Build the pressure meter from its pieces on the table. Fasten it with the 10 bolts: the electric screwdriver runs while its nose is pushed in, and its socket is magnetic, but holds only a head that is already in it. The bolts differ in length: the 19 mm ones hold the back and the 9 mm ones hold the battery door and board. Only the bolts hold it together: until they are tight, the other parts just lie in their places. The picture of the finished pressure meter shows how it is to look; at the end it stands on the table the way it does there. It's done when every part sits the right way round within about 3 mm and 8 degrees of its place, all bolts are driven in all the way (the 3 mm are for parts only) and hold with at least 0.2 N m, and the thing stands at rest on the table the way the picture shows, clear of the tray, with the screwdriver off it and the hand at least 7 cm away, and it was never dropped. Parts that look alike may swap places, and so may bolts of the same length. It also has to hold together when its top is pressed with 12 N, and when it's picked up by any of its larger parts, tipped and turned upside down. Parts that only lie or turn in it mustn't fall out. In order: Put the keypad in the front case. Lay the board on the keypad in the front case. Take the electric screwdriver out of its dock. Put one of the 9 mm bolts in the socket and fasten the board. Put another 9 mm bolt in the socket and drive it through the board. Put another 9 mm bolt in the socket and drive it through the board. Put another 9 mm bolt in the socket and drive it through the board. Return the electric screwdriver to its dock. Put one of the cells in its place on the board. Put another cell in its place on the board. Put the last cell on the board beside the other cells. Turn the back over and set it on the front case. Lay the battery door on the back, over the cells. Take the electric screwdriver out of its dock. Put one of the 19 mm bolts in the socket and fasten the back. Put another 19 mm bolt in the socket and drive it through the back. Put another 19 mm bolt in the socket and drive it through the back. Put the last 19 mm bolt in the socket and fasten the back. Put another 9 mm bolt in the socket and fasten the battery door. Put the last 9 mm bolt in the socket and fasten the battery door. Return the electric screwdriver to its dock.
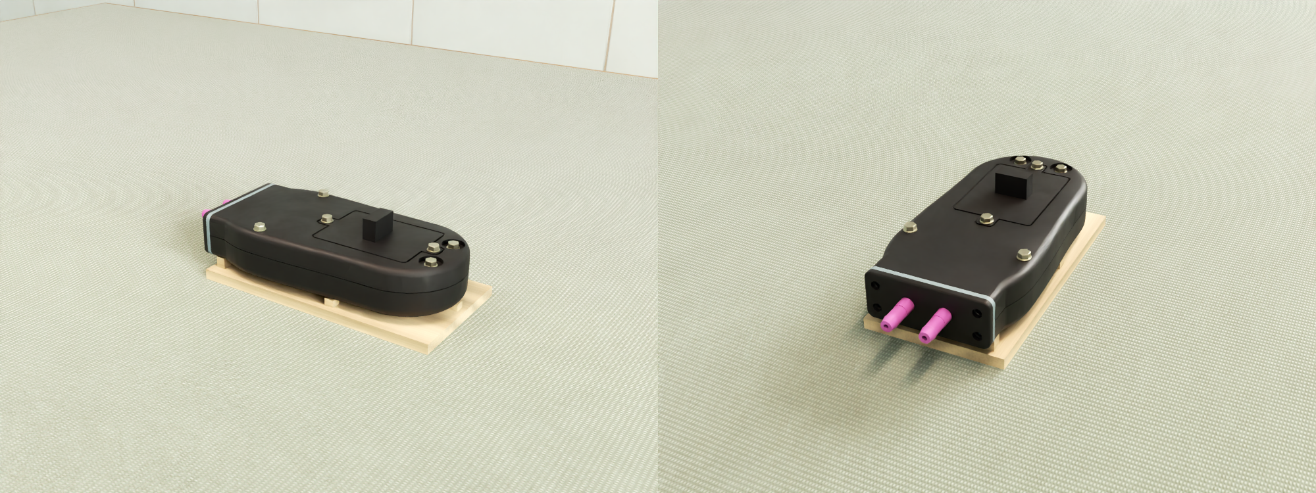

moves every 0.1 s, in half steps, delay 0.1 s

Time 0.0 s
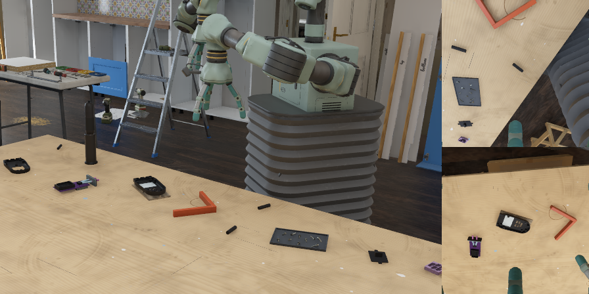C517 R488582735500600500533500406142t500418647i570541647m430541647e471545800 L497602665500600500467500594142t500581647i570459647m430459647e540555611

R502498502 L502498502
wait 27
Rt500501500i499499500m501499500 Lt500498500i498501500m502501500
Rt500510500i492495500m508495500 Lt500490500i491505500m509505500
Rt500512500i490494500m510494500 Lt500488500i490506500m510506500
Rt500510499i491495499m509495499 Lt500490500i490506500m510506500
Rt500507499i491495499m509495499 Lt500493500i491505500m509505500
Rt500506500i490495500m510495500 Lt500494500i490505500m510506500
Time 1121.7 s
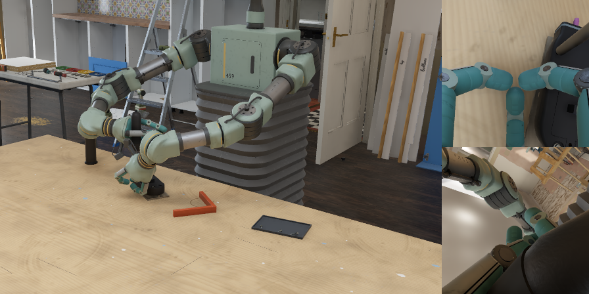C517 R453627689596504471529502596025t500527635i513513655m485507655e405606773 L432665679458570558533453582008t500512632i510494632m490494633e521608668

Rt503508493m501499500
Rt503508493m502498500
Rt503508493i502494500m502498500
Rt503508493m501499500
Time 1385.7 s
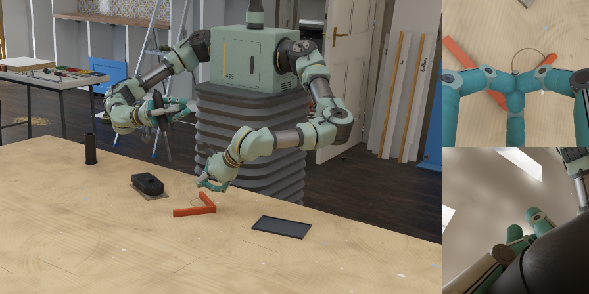C517 R473601675582470450554508584024t500527634i513513655m487507655e410615773 L489653652449569552505442582000t500508631i507496632m494496631e583606651

R564466455505490513500t507508493 L458488535466560556500
R555482461504492511500t507508493i499496500m498498500 L448486549475544540500
R545500471504494509500t507508493m502496499 L442486558485526525500
R529516480t507508493m505494498 L446484557
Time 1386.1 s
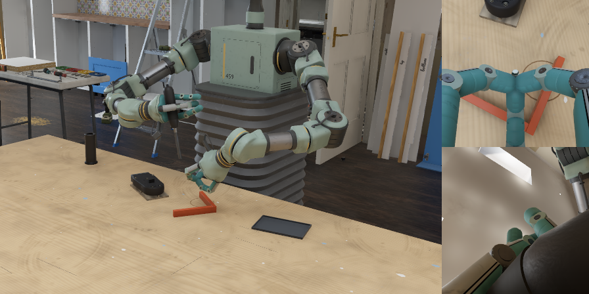C517 R482598668586476454549509587027t500527634i513513656m483509656e412611763 L482652658447564556539460583000t500508631i507496632m494496631e578608652

R516524489t507508493m500496499 L456486547
R507520495t507508493i500496500m505493497 L472490532
Rt507508493m498497499
Rt507508493i500497500
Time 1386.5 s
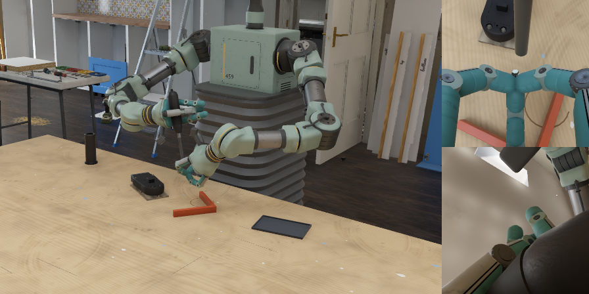C517 R484601666586477455548509587026t500527635i516514656m487508655e414612761 L476650663447563556541462583000t500508631i507496632m494496631e575609652

Rt507508493i498495499m496497499
Rt507508493m497497499
Rt507508493m497497499
Rt507508493i498495499m497497498
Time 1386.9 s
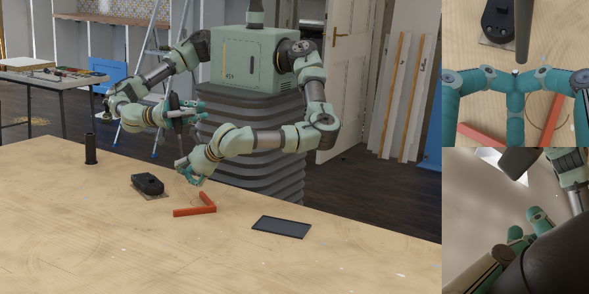C517 R485602666586477455548509587026t500527635i514513656m485508656e414612761 L476650663446563556541462583000t500508631i507496632m494496631e575609652

Rt507508493i497495498
Rt507508493i497495498m500495497
Rt507508493m496498499
Rt507508493m492501501
